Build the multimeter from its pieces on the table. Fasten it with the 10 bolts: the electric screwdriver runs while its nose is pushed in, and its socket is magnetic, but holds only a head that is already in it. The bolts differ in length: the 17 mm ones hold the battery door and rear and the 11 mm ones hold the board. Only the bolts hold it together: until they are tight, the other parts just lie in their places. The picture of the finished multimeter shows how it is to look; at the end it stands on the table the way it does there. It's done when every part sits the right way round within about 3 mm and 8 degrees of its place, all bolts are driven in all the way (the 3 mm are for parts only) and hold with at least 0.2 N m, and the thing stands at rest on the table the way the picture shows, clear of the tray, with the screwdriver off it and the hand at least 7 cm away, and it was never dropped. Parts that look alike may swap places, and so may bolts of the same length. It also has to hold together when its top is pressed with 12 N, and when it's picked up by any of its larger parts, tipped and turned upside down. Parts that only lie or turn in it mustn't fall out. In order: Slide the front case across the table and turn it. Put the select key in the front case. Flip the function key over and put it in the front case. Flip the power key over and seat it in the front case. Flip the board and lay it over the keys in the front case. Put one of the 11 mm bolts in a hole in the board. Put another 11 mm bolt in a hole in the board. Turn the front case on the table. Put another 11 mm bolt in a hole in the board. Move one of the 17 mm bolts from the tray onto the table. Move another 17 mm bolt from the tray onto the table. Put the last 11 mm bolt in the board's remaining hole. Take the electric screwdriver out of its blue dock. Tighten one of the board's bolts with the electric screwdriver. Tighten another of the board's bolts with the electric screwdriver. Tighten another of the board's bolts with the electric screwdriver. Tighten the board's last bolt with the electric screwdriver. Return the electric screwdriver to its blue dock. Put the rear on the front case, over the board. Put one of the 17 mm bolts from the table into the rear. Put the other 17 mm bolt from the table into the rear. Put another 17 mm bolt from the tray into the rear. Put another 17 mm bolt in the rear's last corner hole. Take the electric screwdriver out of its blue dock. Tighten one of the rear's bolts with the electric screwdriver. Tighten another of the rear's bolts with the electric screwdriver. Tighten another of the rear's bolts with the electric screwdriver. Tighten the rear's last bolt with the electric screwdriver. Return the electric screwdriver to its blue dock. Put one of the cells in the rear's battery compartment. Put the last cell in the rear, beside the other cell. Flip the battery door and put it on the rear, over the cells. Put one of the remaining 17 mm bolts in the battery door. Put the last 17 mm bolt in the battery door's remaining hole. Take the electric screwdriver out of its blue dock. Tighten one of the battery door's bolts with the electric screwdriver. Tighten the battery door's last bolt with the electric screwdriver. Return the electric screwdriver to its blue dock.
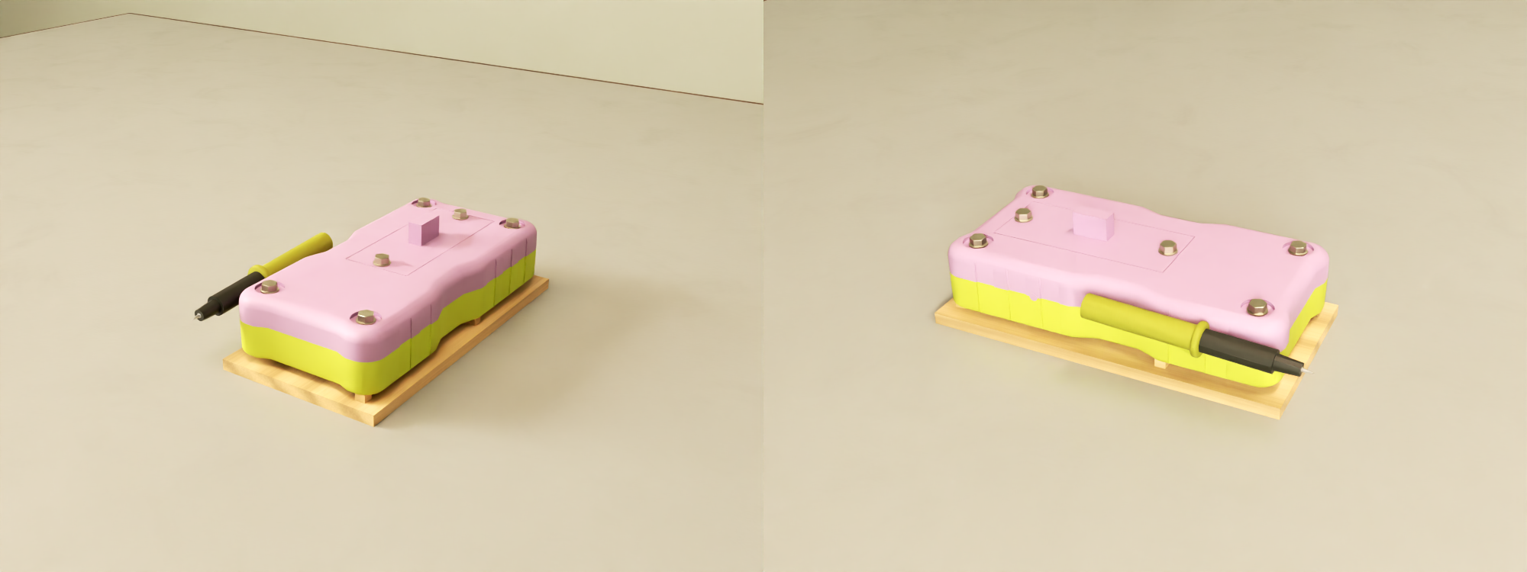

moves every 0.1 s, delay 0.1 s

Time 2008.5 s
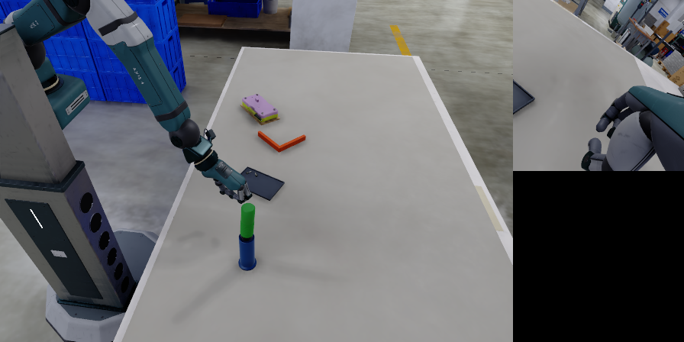C541 R484674424505600508586500449005t518533607i518561608m506543574e413546447

B563500500
B565500499
B563500499
B557500500
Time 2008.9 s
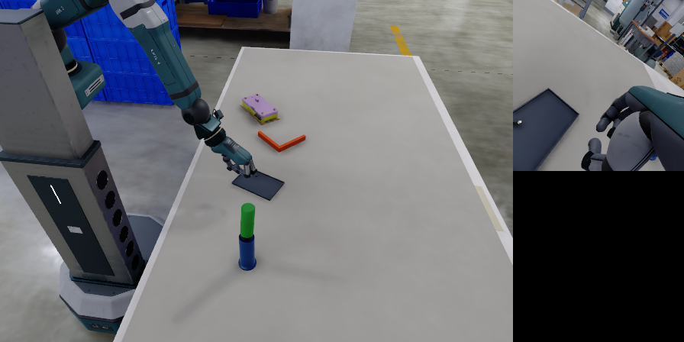C541 R488674447505600508586499449005t518533607i518561608m506543574e417546472

B549500500
B538500500
B525500500
B511500500
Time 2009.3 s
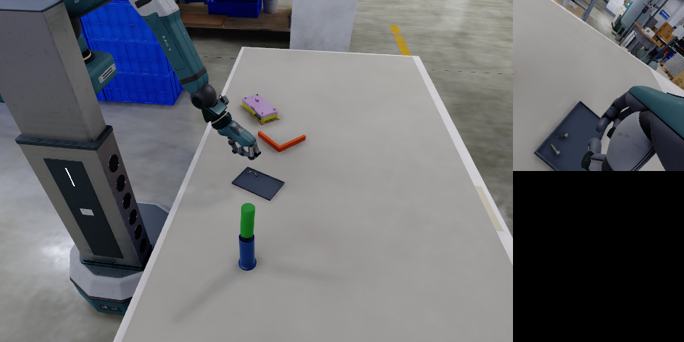C541 R491674467505600508586499449005t518533607i518561608m506543574e420546492

hold
hold
hold
hold
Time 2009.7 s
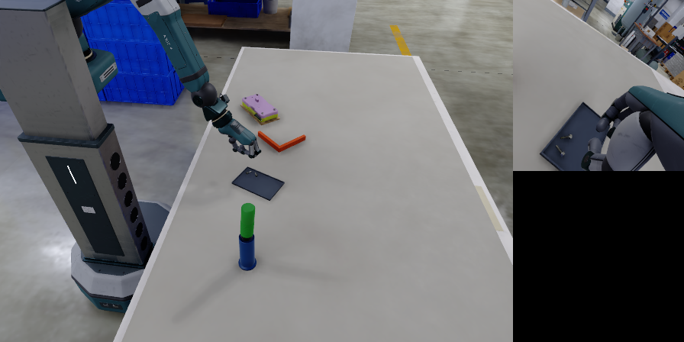C541 R491674469505600508586500449005t518533607i518561608m506543574e420546495

hold
hold
hold
hold
hold
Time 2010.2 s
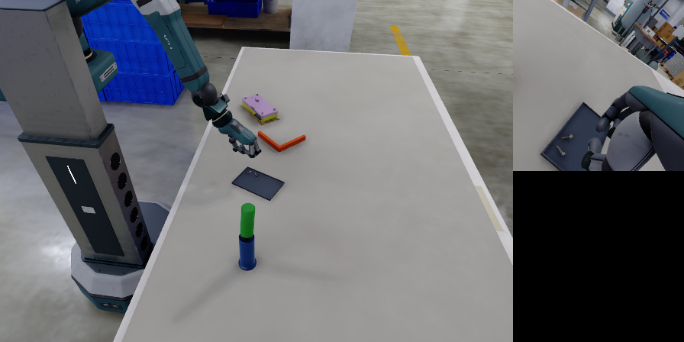C541 R491674470505600508586499449005t518533607i518561608m506543574e420546495

hold
R500504500
R500516500
R500528501
R500532501
R501527501
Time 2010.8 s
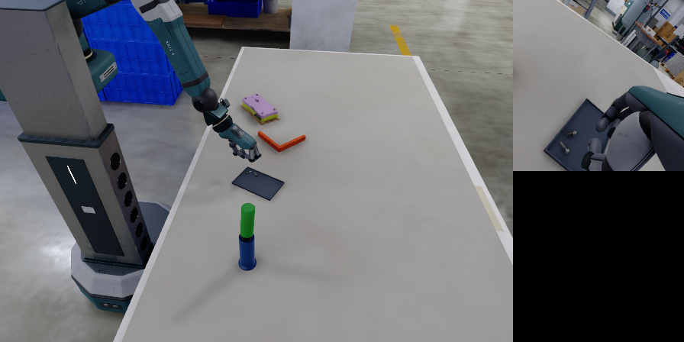C541 R491680470505600508586500449005t518533607i518561608m506543574e423551494

R500515501
hold
hold
hold
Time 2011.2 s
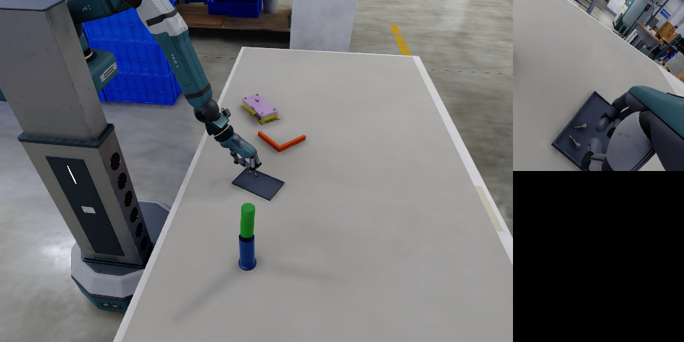C541 R492687470505600508586500449005t518533607i518561608m506543574e425557493

R500500500
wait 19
R500500500500500500500
R500501501502503498500
R501503501505507496500
R501505502507511495500
R501506502509513494500
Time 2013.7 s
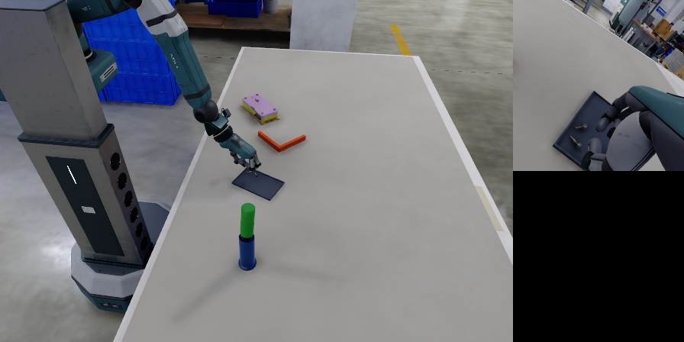C541 R492688470508599511583499445005t518533607i518561608m506543574e425557493

R501506503510514493500
R501506503510514493500
R501506503510514493500
R501507503510514493500
